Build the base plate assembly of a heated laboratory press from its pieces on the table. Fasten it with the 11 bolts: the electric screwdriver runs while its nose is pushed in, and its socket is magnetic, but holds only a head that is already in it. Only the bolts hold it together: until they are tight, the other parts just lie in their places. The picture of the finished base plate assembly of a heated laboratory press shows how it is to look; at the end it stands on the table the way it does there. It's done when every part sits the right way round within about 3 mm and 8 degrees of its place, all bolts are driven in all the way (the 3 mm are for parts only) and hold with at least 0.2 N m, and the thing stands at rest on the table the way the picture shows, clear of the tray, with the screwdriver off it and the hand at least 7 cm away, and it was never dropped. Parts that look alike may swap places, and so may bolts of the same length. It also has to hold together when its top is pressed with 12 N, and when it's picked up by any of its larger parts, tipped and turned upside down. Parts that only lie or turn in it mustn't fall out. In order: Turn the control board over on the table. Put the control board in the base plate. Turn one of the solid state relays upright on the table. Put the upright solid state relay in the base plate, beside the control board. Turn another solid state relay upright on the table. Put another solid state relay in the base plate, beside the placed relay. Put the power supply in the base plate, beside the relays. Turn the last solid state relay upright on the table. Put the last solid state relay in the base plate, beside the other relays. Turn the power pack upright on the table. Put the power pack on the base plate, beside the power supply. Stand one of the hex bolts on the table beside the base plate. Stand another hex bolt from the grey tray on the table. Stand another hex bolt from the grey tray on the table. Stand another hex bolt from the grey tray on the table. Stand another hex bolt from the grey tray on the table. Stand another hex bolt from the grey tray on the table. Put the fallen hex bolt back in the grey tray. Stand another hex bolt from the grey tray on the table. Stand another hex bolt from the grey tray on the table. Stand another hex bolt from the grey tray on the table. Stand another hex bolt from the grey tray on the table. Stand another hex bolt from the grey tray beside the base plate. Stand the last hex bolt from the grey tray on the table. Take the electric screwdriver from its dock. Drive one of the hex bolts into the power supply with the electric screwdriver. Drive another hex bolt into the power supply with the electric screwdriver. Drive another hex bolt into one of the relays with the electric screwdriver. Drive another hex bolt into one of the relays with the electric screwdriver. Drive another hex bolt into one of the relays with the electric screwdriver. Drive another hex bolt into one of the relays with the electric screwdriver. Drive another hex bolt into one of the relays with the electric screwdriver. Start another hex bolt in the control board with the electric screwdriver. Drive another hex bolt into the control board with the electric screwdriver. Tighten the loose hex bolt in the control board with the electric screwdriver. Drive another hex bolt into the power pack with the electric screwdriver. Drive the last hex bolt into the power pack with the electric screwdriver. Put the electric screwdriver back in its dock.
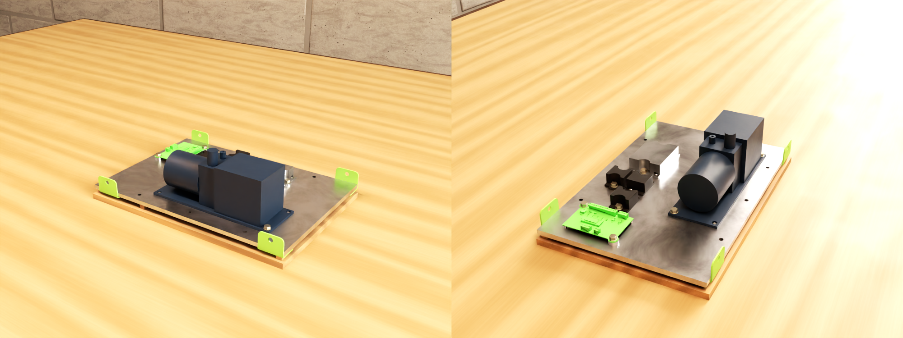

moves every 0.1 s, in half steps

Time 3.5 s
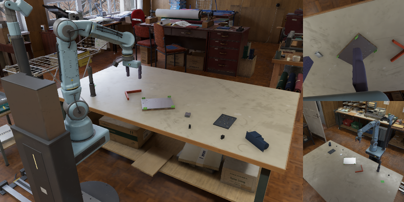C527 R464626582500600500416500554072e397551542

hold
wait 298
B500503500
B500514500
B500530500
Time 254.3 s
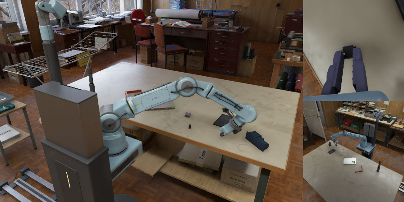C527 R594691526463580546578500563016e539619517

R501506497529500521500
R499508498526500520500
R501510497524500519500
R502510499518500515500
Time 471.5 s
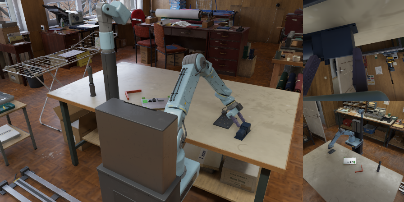C527 R629688548553571454565500576054e551596539

R499504498
R500502500
R499496503
R496484508
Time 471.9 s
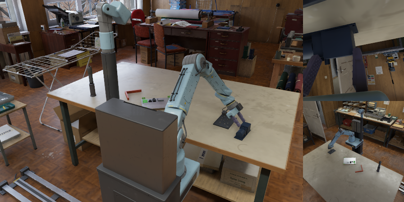C527 R629687548553571454566500575056e551596539

R494470508
R495460504
R498462501
R498472501
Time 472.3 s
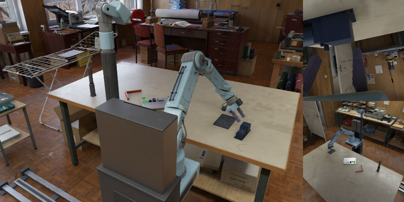C527 R628680549553571454566500575056e549592537

R500484500
R500494500
hold
hold
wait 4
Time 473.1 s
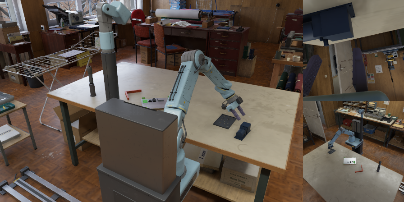C527 R628678549553571454566500575056e548591536

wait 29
R500498500500498500500
R499498498503494501500
R499496498504486505503
R499496498505478509500
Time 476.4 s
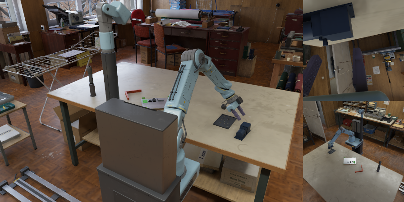C527 R628677549554573458562500579057e548589534

R497496497508474512496
R496498495508472512500
R496498495507470513494
R496500495505470515500
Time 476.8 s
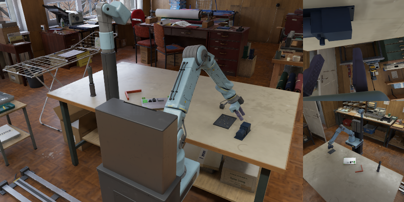C527 R627677548555579473543500590051e549582527

R496498495505468515500
R496500495505468515500
R494502494505470515500
R495500493504470516500
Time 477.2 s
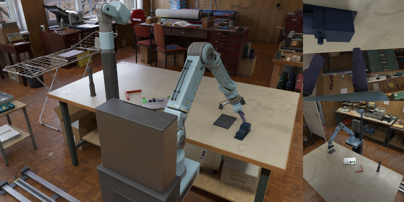C527 R626677547550586489521500598052e554577517

R495500493502470516503
R495500493501470515500
R494502494501470515494
R494502494499470515500
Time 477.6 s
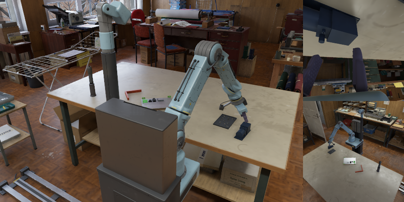C527 R625677545541591500498501600052e560574506

R494502494499470515500
R494502494499470515500
R493500492497470516500
R495502493495468517500
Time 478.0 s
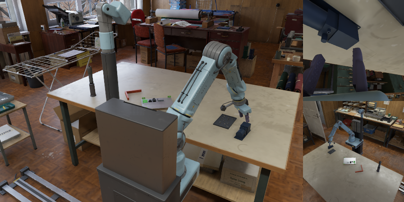C527 R624677544529595507475501597050e567573497

R495502491495468517500
R493502492495470515503
R492502490494470513503e529510468
R492504490494470513494
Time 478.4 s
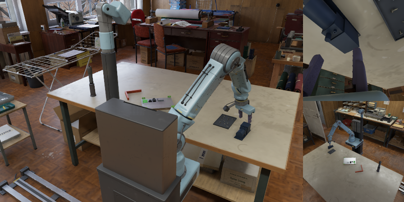C527 R622677542516598508453500588053e574575489

R494504489492470513500
R495504491492470513500
R495506491491470512500
R496506489491472510500
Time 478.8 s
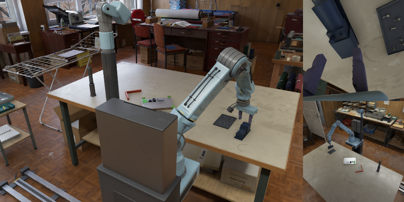C527 R621679540505600505434500575047e579578486

R495504493493476509500
R496504495494484506500
R499504496495492504500
hold
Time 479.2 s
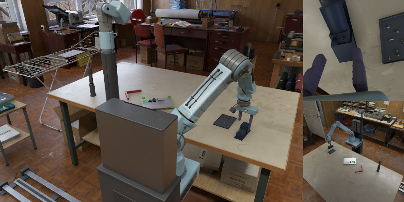C527 R620679539500600500424500565047e581580486

hold
hold
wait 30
R500506500
R500514500
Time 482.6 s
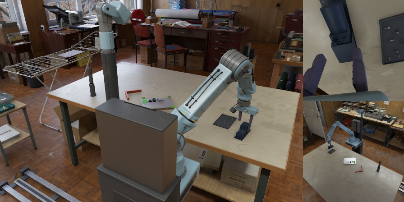C527 R620680538499600500424500565047e581580486

R503526501
R503536501501500497500
R503540503
R501540504
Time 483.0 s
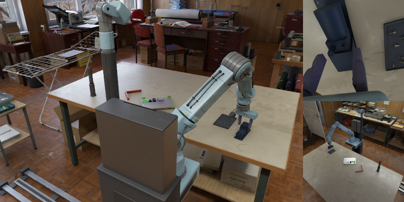C527 R621687539500600500424500565047e584584488

R503540501
R502532499
R500520500
R501512502
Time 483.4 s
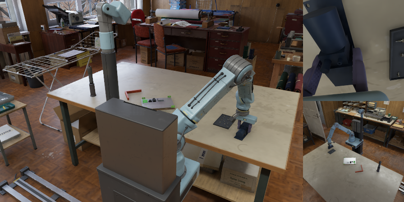C527 R621694539500600500424500565047e586587490

R500506500
R500502500
hold
hold
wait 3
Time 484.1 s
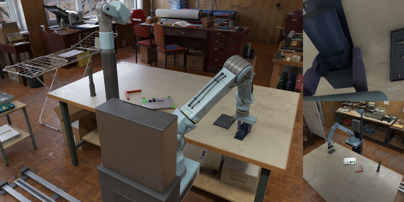C527 R621695539501600500424500565047e587588490

R500500500500500500503
R502500499
R501500497500500500491
R503500497
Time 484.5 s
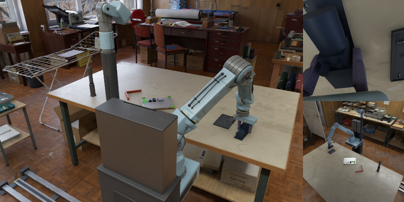C527 R621695539501600500424500565049e587588490

hold
hold
R502500499499500498490
hold
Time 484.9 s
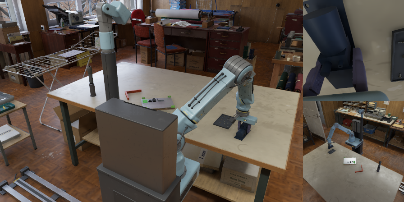C527 R621695539501600500424500565041e587588490

hold
hold
hold
hold
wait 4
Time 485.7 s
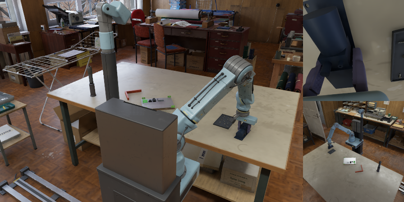C527 R621695539501600500424500565041e587588490

hold
hold
hold
hold
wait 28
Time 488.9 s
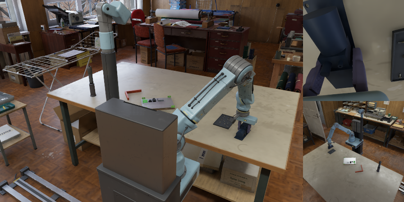C527 R621695539501600501424500565041e587588490

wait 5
R500494500
R499486503500502500500
R487472511500504500500
R474456522499506498500e474474505
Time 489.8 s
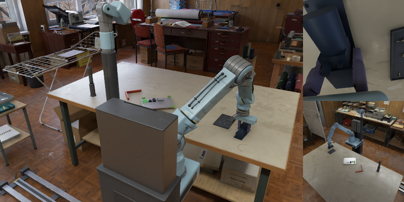C527 R621693539500600501425499567041e586587490

R454444538499508496500
R440452547497512499500
R430464555497514499500
R429474557499514498500
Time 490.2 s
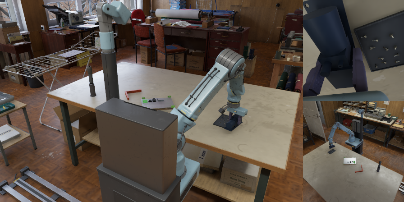C527 R608685549500600500431500573041e578581495

R428478560499514498500
R430480559499514498500e468494541
R429484557498512501500
R428486555498514501500
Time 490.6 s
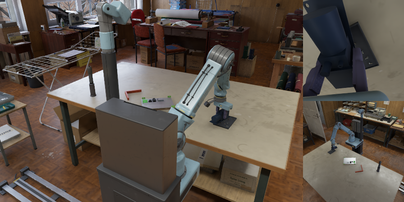C527 R595683561501600501439500579041e571579504

R428484555499514498500
R427484558499514498500
R429486557497514499500
R431488557497514499500
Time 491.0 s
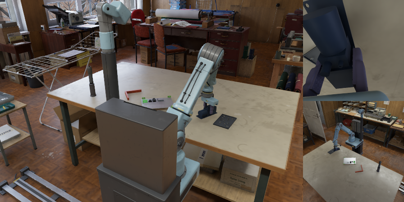C527 R577681575501600500449500586041e562579513

R427488558497514499500
R427490556497514499500
R429490557499514498500
R429488557500514500500
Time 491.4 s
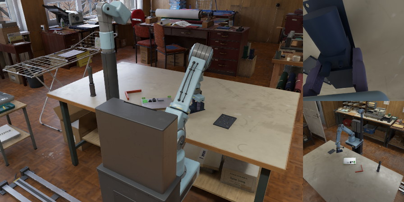C527 R561681588501600500459501591041e553581523

R427488558498514501500e466518542
R428492555497514499500
R429492557499514498500
R428492555500514500500
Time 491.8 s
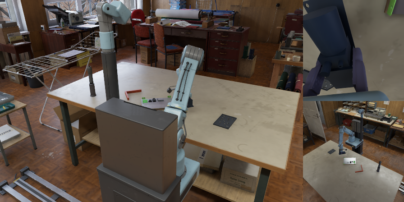C527 R546681601501600500469501595041e545585533

R427492558500514500500
R429496557498514501500
R427496558498514501500
R429498557499514498500
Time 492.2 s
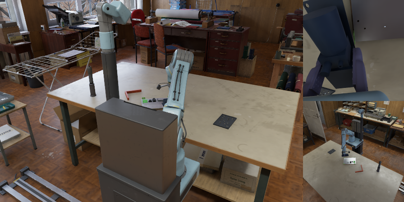C527 R530682614500600499481501598041e535592543

R432500552499512498500
R435504551500512500500
R450504539500510500500
R468502524498506501500
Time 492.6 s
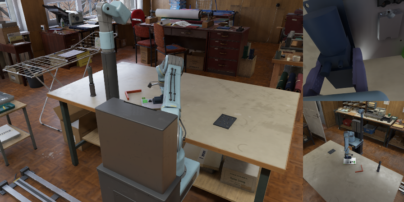C527 R516684625501600500490500599041e524601551

R489498510
R497494503
hold
hold
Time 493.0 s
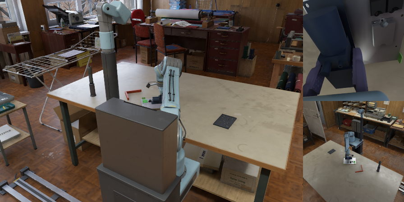C527 R514685627501600500490500600041e523604552

R501490497
hold
R501490497498502501500
hold
R499490498
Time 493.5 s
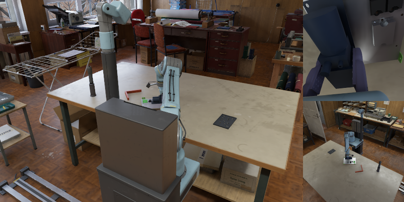C527 R514685627500600499491501600041e523604552

hold
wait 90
R501494497e506502500
R499496498
R501500497
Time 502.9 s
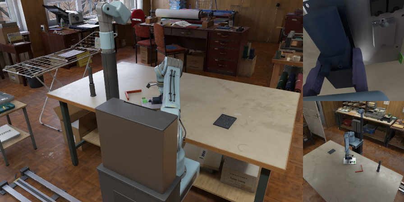C527 R514686627500600499491501600041e524604552

R499500498
R501502497499500498500
R499502498
R499502496
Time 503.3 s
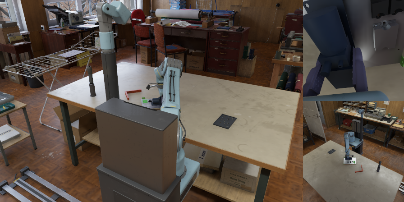C527 R514688627501600500491500600041e524605553

R499502496
R501500497
R499498498
R499498498
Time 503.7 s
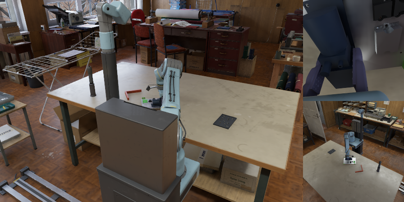C527 R514691627501600500491500600041e524606553

R499498498
R501500497
R501500497
R501502497
R501504497
R502492499
hold
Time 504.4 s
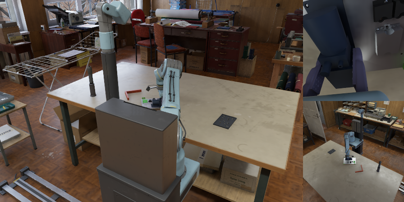C527 R514691627501600500491500600041e524606553

hold
hold
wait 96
R501500497500500500515
R501500497500500500506
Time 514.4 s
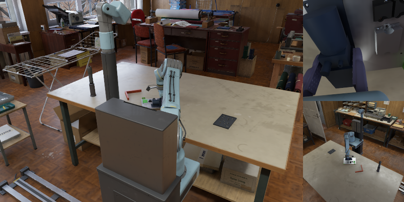C527 R514691627501600501491499600054e524606553

hold
R502498499
R500496500
R498482501
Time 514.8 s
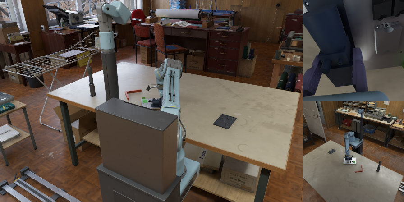C527 R514690627501600500491500600047e524606553

R499466503
R499450503
R498444501
R499450498
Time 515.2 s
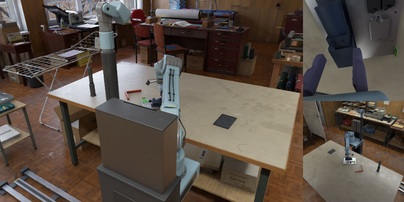C527 R514680627501600500491500600047e523602551

R500464500
R501480502
hold
hold
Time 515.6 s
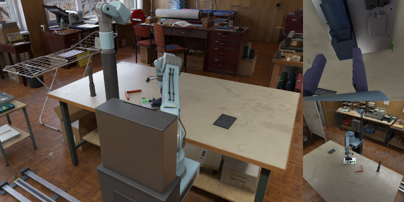C527 R514675627501600500491500600047e522600550

hold
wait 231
R501500497
R503500497 B500502500
R505498496 B500504500
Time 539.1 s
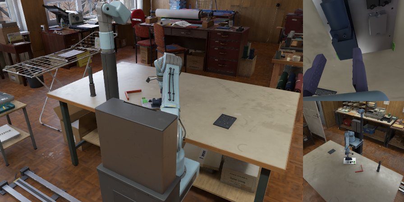C527 R514675627501600500491500600047e523600550

R507500495 B500505500
R511500494 B500506500
R514500493 B500507500
R516500490 B500509500
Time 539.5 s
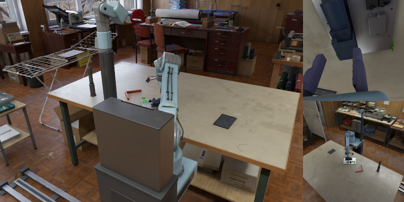C527 R514675627501600500491500600047e522598550

R519500489 B500510500
R519500489 B500511500
R521500486 B500512500
R522500484 B500514500
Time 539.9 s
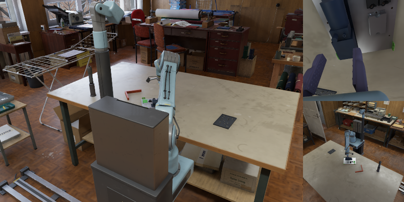C527 R515675627501600500491500600047e520596551

R522500486 B500514500
R524500485 B500515500
R527500482 B500516500
R527500482 B500516500
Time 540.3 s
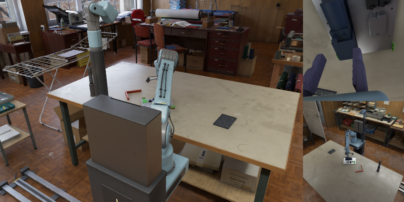C527 R515675627501600500491500600047e518593552

R528498484 B500516500
R528500484 B500516500
R527500482e522488486 B499517500
R527500482 B499517500
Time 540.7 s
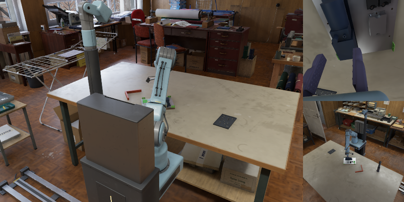C527 R514675627501600500491500600047e516591553

R527500482 B501516500
R526502484 B500515500
R527500482 B499515500
R524498483 B500515500
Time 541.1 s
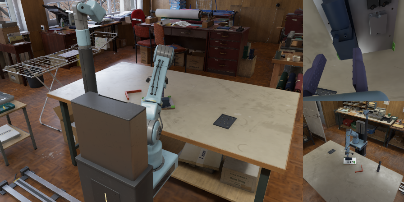C527 R514675627501600500491500600047e513588554

R527502486 B500515500
R522498486 B500514500
R519498487 B500512500
R519502489500500500500 B500511500
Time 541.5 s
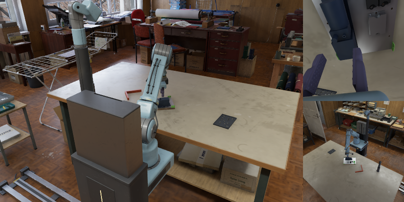C527 R514675627501600500491500600047e511587555

R517500488 B500510500
R514500491 B500509500
R512500492 B500507500
R513500493 B500506500
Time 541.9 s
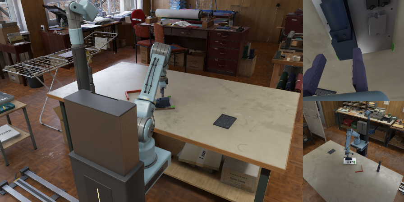C527 R514675627501600500491500600047e509586555

R509500495 B500505500
R506500498 B500504500
hold
R502500499
